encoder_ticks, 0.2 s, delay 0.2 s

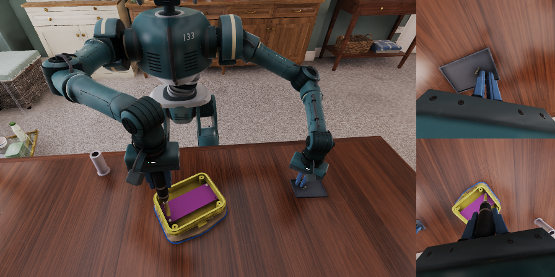R joints 97 8 -93 59 -82 92 51, 560 -29 1004, -1 0 -100, 0 -100 0, 30. L joints 36 64 -47 85 69 -81 -23, 437 442 780, -1 1 -100, -61 -79 0, 6. Torso joints 383. Base. Camera 897 65 1462, -73 6 -68, 8 100 0
3157,2135,990,2716,1113,3099,2629,30,2455,2771,1514,3018,2839,1127,1787,6,383,0,0,2048

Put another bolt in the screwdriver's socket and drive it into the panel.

3158,2135,991,2716,1113,3100,2629,0,2453,2766,1512,3011,2835,1132,1785,9,383,0,0,2048
